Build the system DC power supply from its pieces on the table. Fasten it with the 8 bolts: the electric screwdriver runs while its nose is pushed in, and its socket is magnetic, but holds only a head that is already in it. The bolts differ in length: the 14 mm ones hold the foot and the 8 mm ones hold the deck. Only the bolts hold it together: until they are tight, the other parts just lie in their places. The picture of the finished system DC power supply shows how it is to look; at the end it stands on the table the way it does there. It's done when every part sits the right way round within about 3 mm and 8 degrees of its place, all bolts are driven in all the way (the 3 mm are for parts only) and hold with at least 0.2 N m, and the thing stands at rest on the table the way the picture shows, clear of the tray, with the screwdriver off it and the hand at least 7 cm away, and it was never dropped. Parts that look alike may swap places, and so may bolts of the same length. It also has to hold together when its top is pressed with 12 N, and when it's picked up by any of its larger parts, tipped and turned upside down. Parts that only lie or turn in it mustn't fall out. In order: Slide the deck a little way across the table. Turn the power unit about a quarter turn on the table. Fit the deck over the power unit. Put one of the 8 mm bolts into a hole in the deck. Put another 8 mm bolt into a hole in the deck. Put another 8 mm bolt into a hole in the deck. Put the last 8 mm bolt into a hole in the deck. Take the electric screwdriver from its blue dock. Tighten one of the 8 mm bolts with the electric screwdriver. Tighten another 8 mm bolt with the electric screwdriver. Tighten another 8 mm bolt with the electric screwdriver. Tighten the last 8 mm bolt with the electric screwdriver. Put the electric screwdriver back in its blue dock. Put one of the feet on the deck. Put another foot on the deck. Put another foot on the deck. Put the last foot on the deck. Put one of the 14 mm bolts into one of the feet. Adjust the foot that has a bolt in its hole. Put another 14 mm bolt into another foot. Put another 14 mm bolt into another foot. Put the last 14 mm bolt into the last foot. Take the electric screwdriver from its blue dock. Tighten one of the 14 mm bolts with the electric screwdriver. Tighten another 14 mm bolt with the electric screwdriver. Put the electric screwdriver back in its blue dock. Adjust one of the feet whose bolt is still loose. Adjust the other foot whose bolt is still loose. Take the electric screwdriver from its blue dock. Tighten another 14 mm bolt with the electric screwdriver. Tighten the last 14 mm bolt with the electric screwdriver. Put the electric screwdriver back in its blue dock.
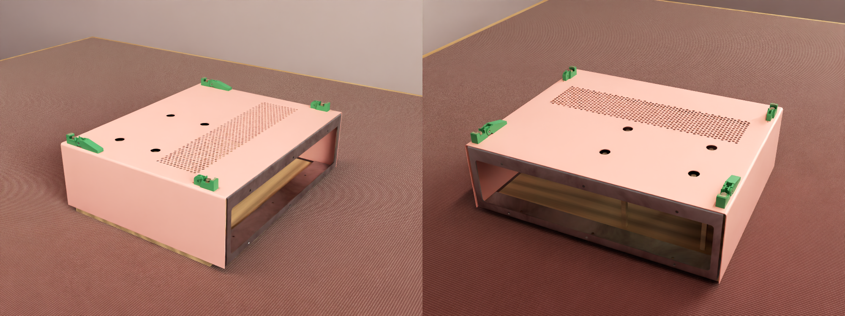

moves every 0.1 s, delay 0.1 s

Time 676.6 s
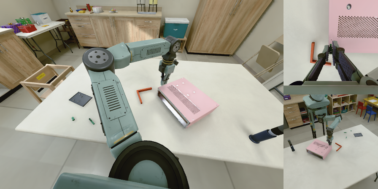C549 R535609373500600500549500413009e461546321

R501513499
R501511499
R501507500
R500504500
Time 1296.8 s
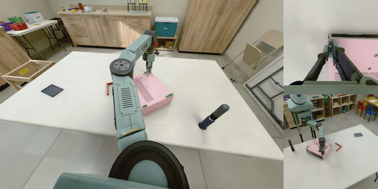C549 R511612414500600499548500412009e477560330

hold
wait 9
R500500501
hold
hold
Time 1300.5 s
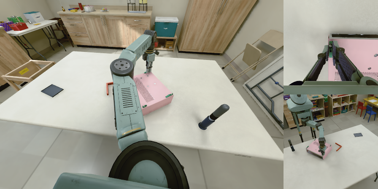C549 R511612414500600500548500412009e477560331

hold
hold
hold
hold
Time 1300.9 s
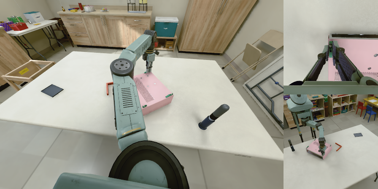C549 R511612414500600500548500412009e477560331

hold
hold
hold
hold
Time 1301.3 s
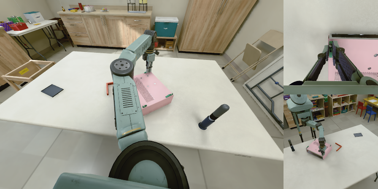C549 R511612414500600499548500412009e477560331

hold
hold
hold
hold
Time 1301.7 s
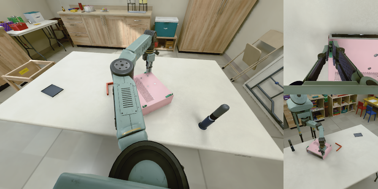C549 R511612414500600499548500412009e477560331

hold
hold
hold
hold
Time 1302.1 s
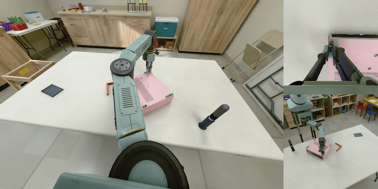C549 R511612414500600499548500412009e477560331

hold
hold
hold
hold
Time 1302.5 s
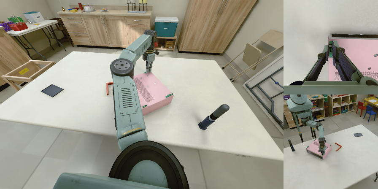C549 R511612414500600499548500412009e477560331

R501500500
hold
hold
hold
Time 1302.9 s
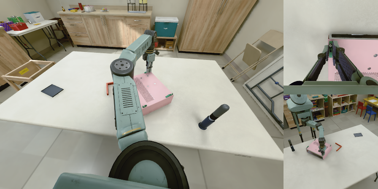C549 R511612414500600499548500412009e478560331

hold
hold
hold
hold
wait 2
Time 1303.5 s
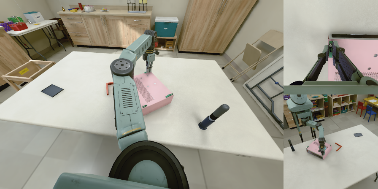C549 R511612414500600499548500412009e478560331

hold
hold
hold
hold
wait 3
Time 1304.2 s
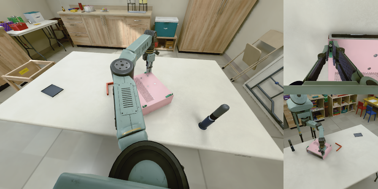C549 R511612414500600499548500412009e478560331

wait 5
R500500500500500500509
hold
hold
hold
